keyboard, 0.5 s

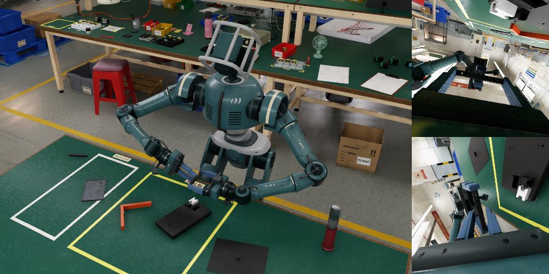R -65 1045 1353, 80 41 -44, -35 91 20, 24. L -45 1052 1342, -88 0 48, -48 1 -88, 98. Base. Camera 1202, 0 53 85, 100 1 0

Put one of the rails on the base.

R> d3 f2 s2 L> x10
